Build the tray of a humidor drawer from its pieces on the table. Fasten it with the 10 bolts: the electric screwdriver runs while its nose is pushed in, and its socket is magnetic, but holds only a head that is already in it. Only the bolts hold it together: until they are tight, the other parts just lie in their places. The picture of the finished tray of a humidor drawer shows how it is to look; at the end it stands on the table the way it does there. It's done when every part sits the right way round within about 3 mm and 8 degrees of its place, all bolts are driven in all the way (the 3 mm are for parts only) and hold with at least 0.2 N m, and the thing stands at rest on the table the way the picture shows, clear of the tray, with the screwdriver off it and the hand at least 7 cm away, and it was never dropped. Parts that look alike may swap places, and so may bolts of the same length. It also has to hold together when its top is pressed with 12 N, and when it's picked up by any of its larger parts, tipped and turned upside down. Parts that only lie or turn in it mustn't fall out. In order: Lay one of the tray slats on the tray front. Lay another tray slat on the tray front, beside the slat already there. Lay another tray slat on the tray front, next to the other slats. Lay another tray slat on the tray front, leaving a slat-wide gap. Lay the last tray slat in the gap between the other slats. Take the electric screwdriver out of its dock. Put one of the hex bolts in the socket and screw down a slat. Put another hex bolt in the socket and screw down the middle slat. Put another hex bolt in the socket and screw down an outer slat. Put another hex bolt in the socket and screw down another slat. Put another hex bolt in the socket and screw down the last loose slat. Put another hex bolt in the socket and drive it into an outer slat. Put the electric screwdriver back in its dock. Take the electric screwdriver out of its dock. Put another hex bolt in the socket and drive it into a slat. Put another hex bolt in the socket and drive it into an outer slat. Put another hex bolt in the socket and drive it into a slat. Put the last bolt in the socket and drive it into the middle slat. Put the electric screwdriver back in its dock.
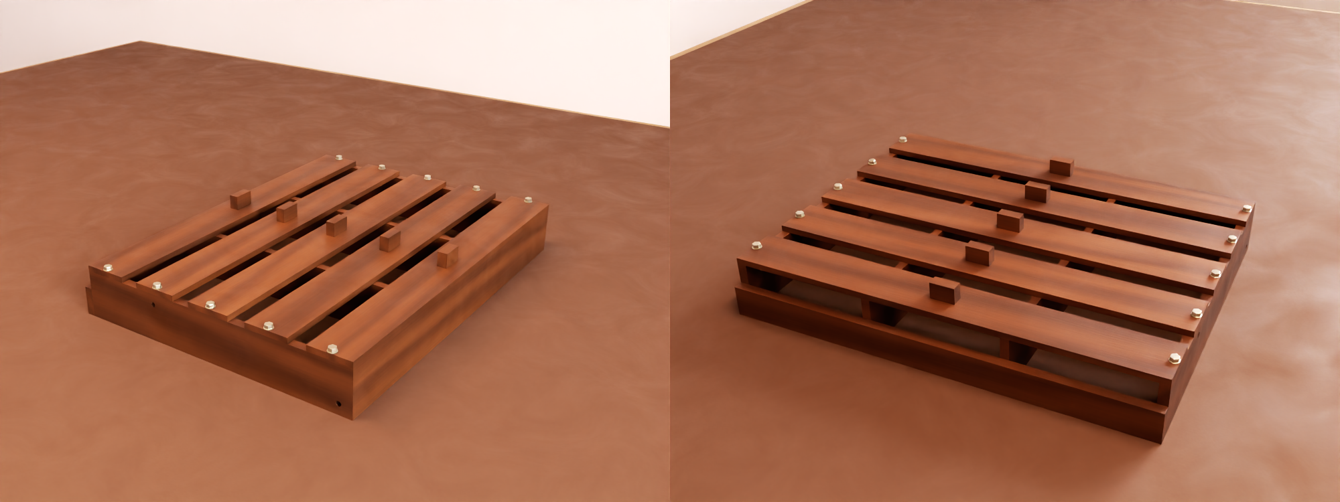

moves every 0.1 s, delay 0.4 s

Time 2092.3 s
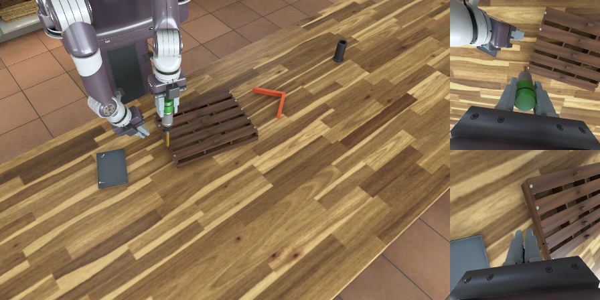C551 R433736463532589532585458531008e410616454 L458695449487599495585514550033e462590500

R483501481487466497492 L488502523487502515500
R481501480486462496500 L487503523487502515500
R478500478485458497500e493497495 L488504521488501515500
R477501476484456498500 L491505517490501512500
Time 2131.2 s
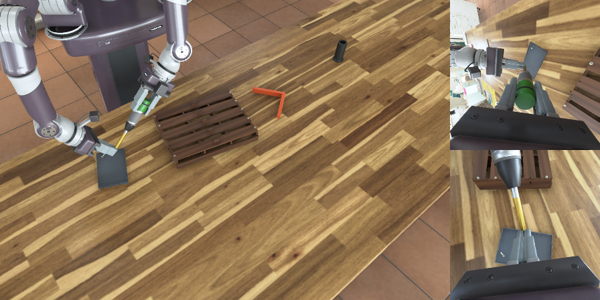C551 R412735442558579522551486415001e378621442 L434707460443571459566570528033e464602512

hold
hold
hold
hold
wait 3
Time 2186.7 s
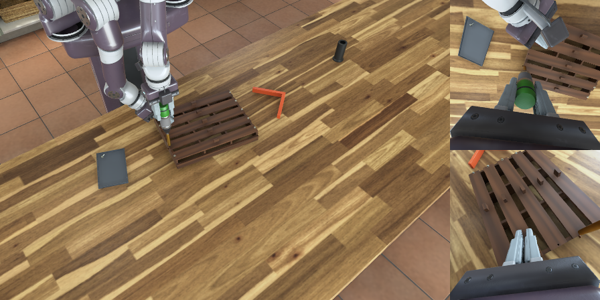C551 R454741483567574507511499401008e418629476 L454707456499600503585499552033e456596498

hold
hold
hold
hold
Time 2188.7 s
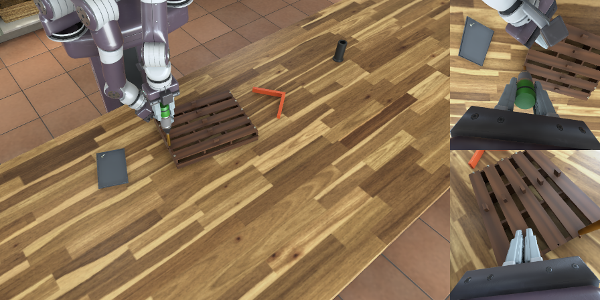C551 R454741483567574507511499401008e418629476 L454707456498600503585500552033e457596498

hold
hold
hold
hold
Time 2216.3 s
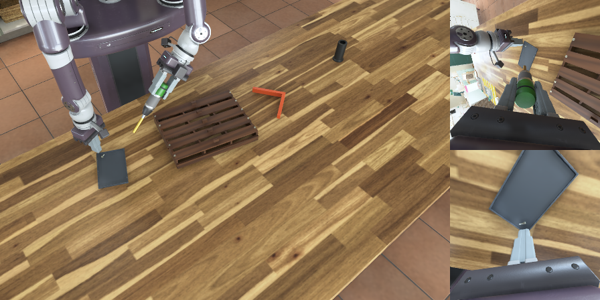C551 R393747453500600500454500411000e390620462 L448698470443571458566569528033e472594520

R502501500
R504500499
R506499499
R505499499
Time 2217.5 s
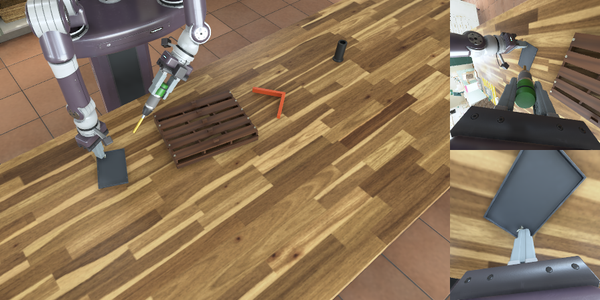C551 R394752452500600500453500412000e392625460 L448698470443571459566569528033e472594520

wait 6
R500498501
R499495501
R499493501499495500500
R499491502500486500500
R500492502500475500514
R500495502500463500510
R500497502500455500500
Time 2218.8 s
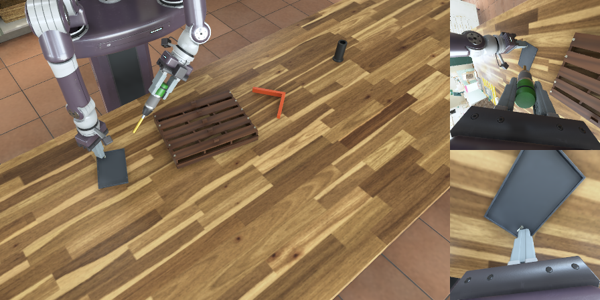C551 R394751452500600500453500412000e392625460 L448698470443571459566569528033e472594520

R501498503500451500500
R501499503500451500500
R501499502500451500500
R502499502500451500500
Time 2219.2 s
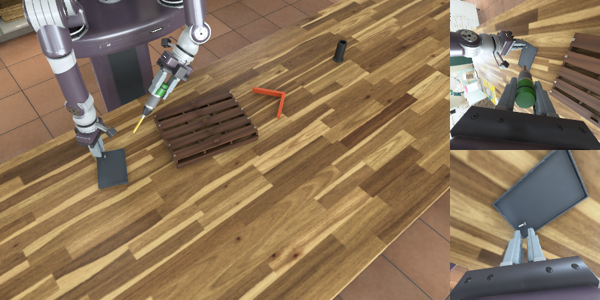C551 R394748452500600500487500401010e392622461 L448698470443571459566569528033e472594520

R503499502500451500500
R502498502500451500500
R502498502500451500500
R502498502500452500500
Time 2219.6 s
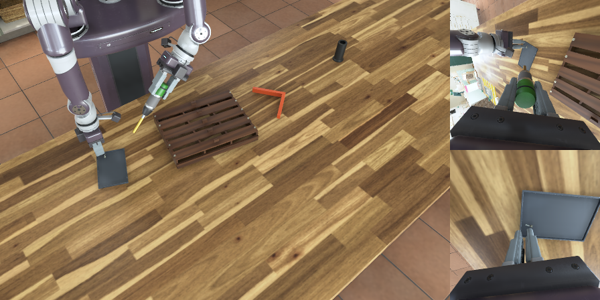C551 R395748453500600500558500418010e392622462 L448698470443571459566569528033e472594520

R501498501500451500500
R501497501500452500500
R501498502500452500500
R501499502500451500500
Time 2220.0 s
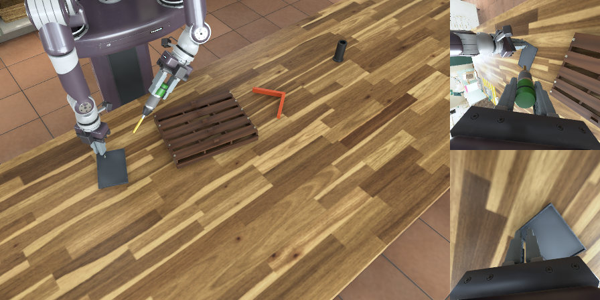C551 R396748453500600500598500479010e393621462 L448698470443571459566569528033e472594520

R501499502500451500500
R501498502500451500500
R501498502500452500500
R501498502499452500500
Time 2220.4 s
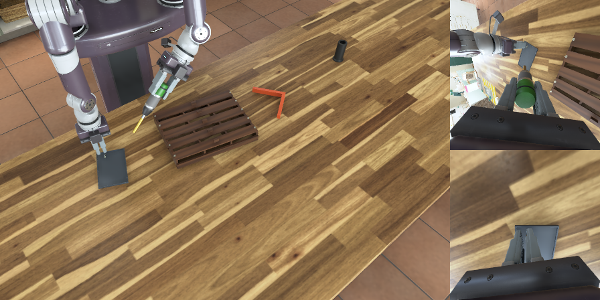C551 R396747453500600500586500551010e393621462 L448698470443571459566569528033e472594520

R502499502499451500500
R502498501500451500500
R501498501500451500500
R501498501500451500500
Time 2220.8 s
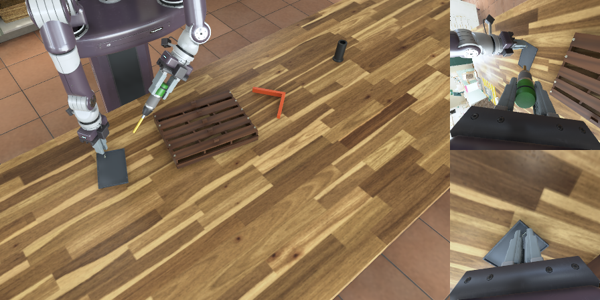C551 R397747454500600500529500596010e394620462 L448698470443571459566569528033e472594520

R502498502500452500500
R502498501500452500500
R502498502500454500500
R502498502500461499500
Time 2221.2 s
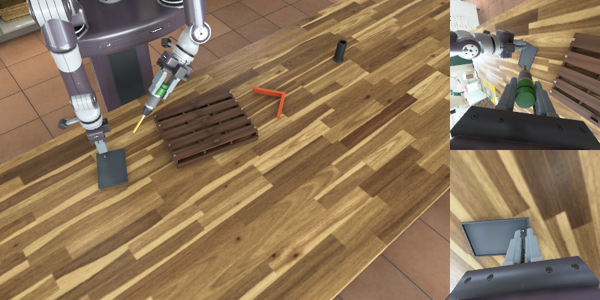C551 R398746454500600500456500590010e394620464 L448698470443571459566569528033e472594520

R501498501500472499500
R500499501500484500500
hold
R500499501499499500500
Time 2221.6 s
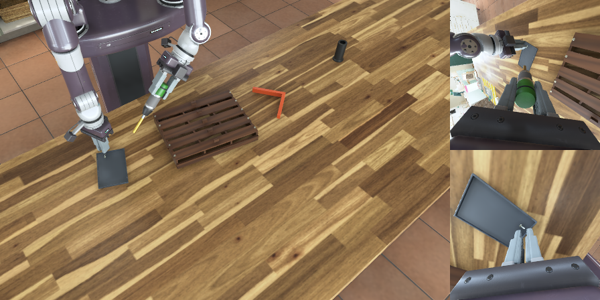C551 R399746454500600500408500538010e396619463 L448698470443571459566569528033e472594520

hold
R499499501500500500500
hold
hold
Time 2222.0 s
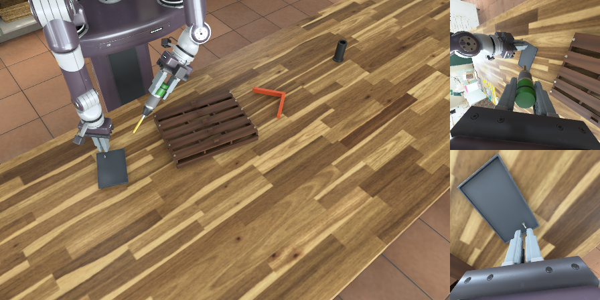C551 R399746454500600500401500510010e396619462 L448698470443571459566569528033e472594520

hold
hold
hold
hold
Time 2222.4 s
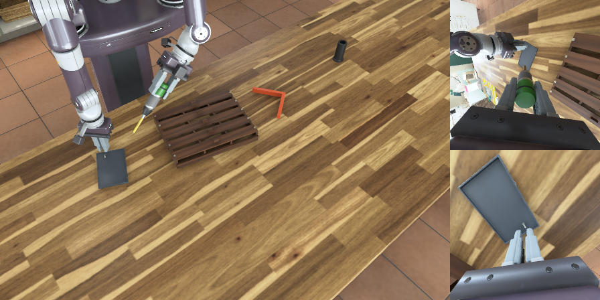C551 R399745454500600500400500510010e396619462 L448698470443571458566569528033e472594520

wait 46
R500500501500500500497
R500503502500497500500
R500506502500493500500
R499510503500490500500
R499512502499488500500
R499510502499492500500
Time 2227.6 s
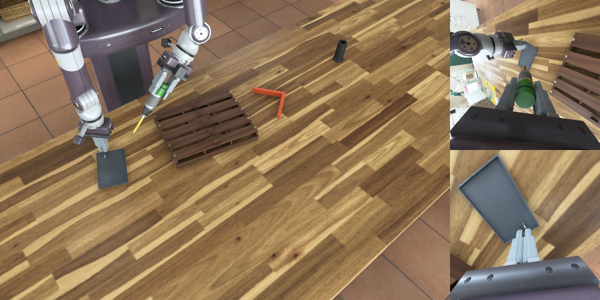C551 R399746454500600500400500510004e396619462 L448698470443571459566569528033e472594520

R500506501500496500500
R500503498
R500501494
R500500492
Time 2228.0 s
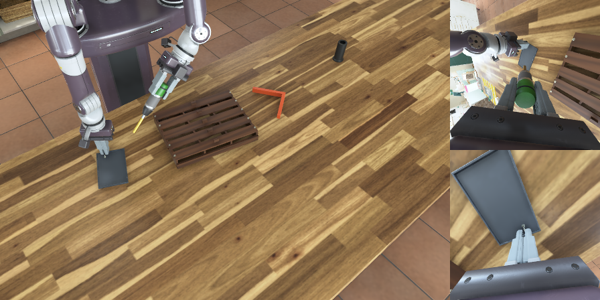C551 R398751455500600500400500494004e396624463 L448698470443571459566569528033e472594520

R500500491
R500499491
R500499493499500500505
R500499497
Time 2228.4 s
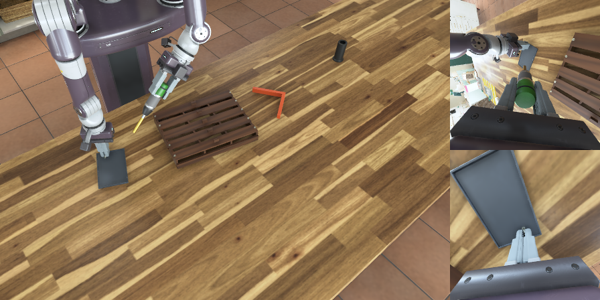C551 R399752454500600500400500493004e396625462 L448698470443571458566569528033e472594520

hold
hold
R500499501
R500500501
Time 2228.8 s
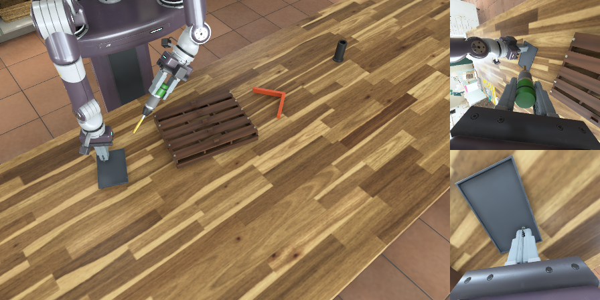C551 R399752450500600500400500493008e396625459 L448698470443571459566569528033e472594520

R500501501
R501502501
hold
R500500502
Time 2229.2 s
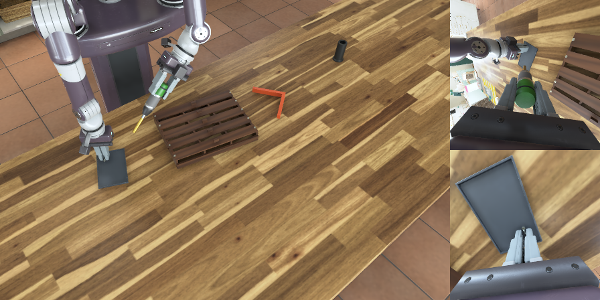C551 R399752450500600500400500493008e396626459 L448698470443571459566569528033e472594520

R500499502500500500503
R500499501500500500503
R499500501500500500496
R499500501
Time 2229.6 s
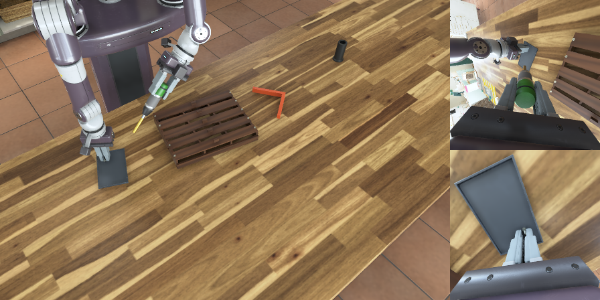C551 R399753450500600500400500493008e396626459 L448698470443571459566569528033e472594520

hold
R500499500
R500500499
hold
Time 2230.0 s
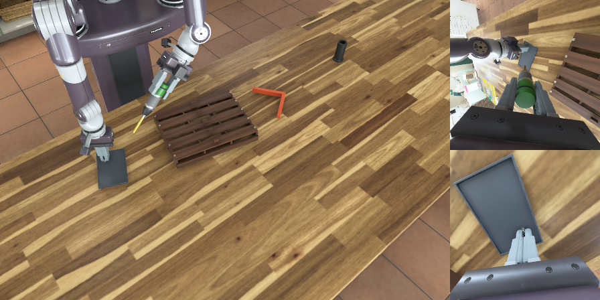C551 R399753450500600500400500493004e396626459 L448698470443571459566569528033e472594520

R499500499
hold
hold
hold
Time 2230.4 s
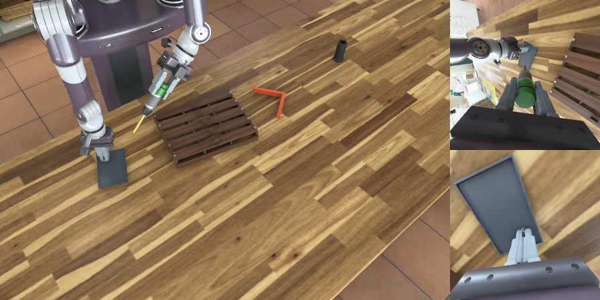C551 R399753450500600500400500493004e396626459 L448698470443571458566569528033e472594520

R500500500500500500495
hold
hold
hold
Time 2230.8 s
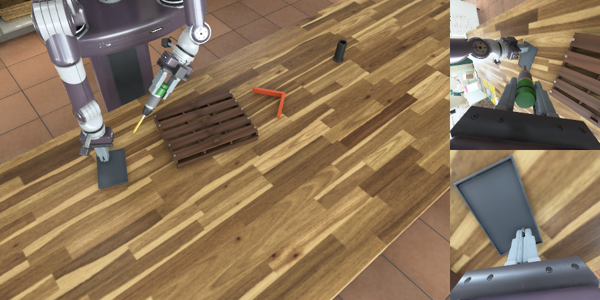C551 R399753450500600500400500493004e396626458 L448698470443571459566569528033e472594520

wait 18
R500498501
R500493501
R501486500500501500500
R500478501500503500500
R500477501501508500500 L495500499
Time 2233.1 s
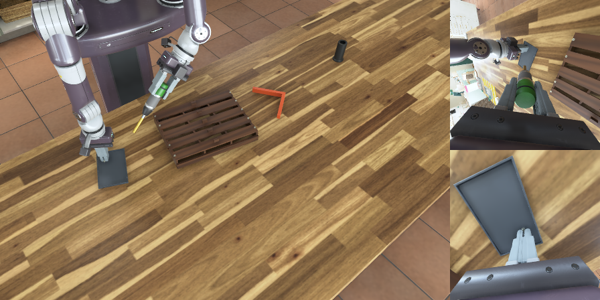C551 R399753450500600500400500493002e396626458 L448698470443571459566569528033e472594520

R501484500503515501500 L488501494499499501500
R500492500505521502500 L481504489
R500496501506526503500 L477507486
R500498501505526504500 L479507488
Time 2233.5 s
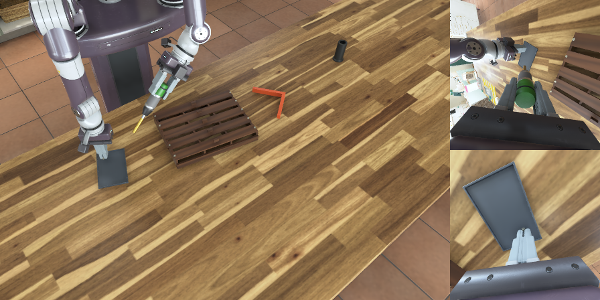C551 R399747449500600500400500495002e396621458 L448698470443571459566569528033e472594520

R501499501503523503500 L488504494
R502498501503520502500 L495502499
R502498501502518502500 L497501501
R501499501502517501500
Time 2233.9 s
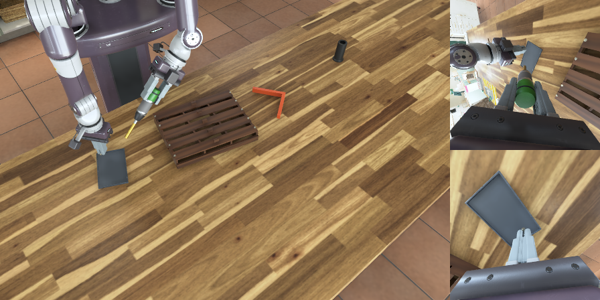C551 R399743449498600506403497524002e399616449 L441701465443571458566570528033e468597517

R501499500501516500500
R502499501501515499500 L500498501
R502498500502515499500
R502498500502516499500 Le500500499
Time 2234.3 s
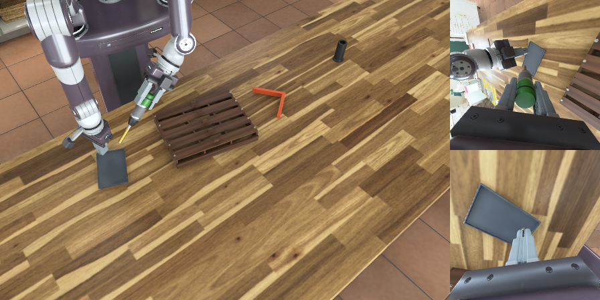C551 R400742449497599511416491553002e402615442 L437703463443571458566570528033e465599515

R504498499503525499500e492500499
R505498498503536498500 Le500501501
R505496499505543498500e486499502
R506495498506545498500 Le500499498
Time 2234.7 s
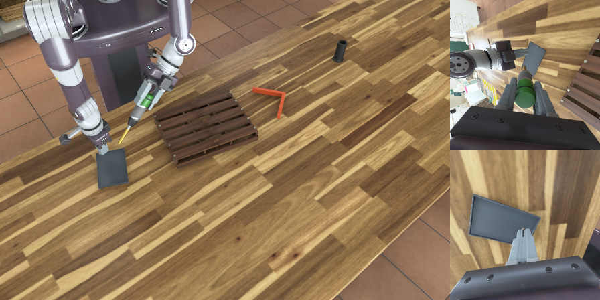C551 R401742449499599512430491571002e402615440 L437703463443571458566570528033e465598515

R506497499508546499500e486501502
R507495497509546499500 Le501499497
R506498501510546499500e487503500
R507496498511545499500
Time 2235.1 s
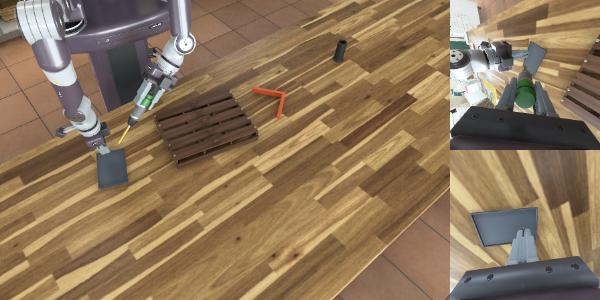C551 R402741448507599514463489592002e398614438 L437702463443570458566570528033e465599515

R506497499513545499500
R506494499515545499500
R506496499516544499500
R506495499517543500500
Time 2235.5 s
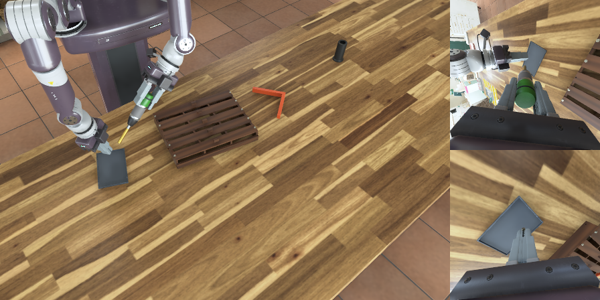C551 R405739446521596517536476590002e393614438 L437702462443571458566570528033e465599515

R506495499519543500500
R507496498520542500500
R506496498522541500500
R505495497523541500500
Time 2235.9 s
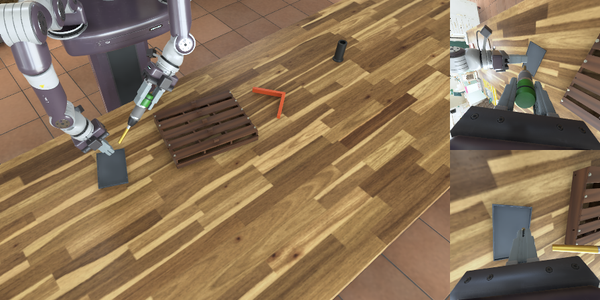C551 R408738445534592519582461542002e388616436 L437703463443571458566570528033e465599516

R505495498524539501500
R505495498524536501500
R504495499520530500500
R503496500514521500500
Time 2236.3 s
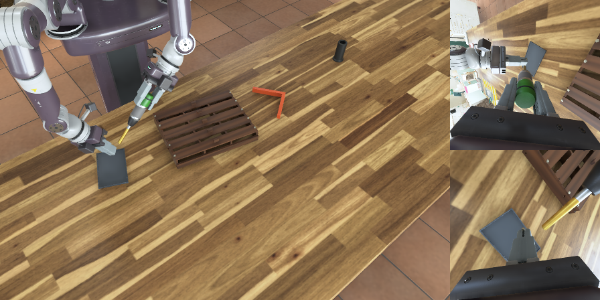C551 R411737444546586521587460473002e383618435 L437703463443571458566570528033e465599516

R502498501508511500500
R501499501503504500500
hold
hold
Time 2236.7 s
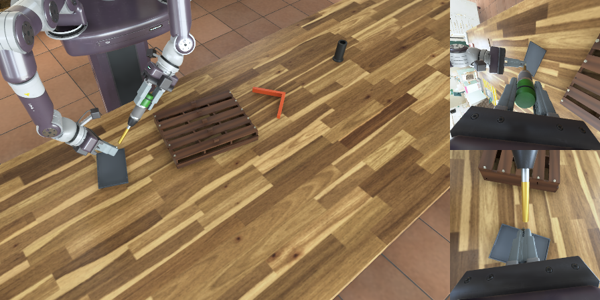C551 R412735443557579523559480422002e379620434 L437703463443571458566570528033e465599516

hold
hold
hold
hold
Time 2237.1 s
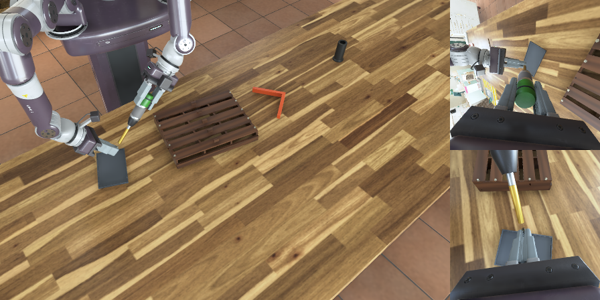C551 R413735443559578522551486415002e378620434 L437703463443571458566570528033e465599516

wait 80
L499500501
L498501500
L498503498
L498503497
R500498501 L498503498
L497501499
L497501499
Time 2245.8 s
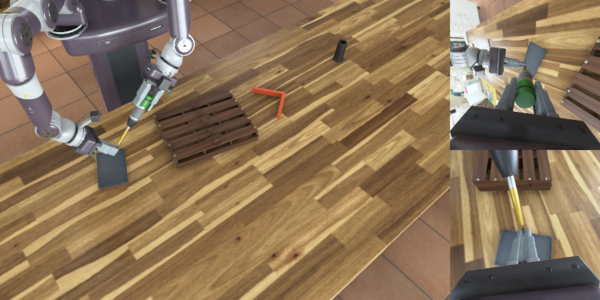C551 R413735443559578522551486415002e379620434 L436704462443571458566570528033e465600516

L498501499
L497502499
L497502499
L497502499
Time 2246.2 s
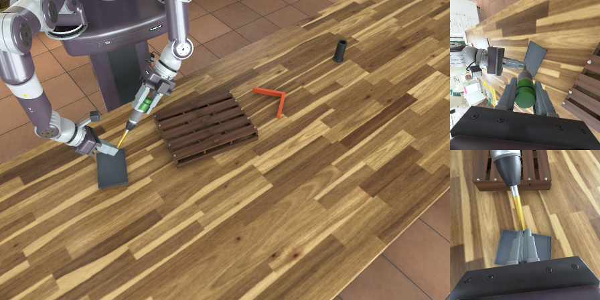C551 R413734442558578522551486415002e378620434 L435705461443571458566570529033e464602514

hold
hold
L499500501
L500499502
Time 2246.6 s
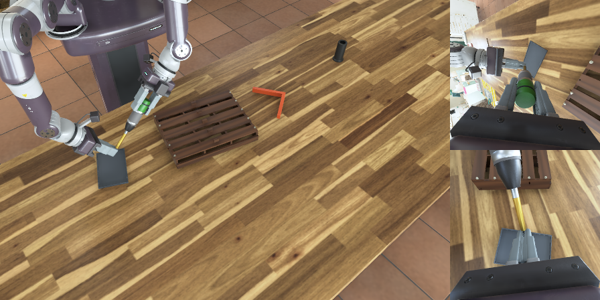C551 R412735442558579522551486415002e378620434 L434706460443571458566570529033e464602513

L501498503
L501498502
L501498502
hold
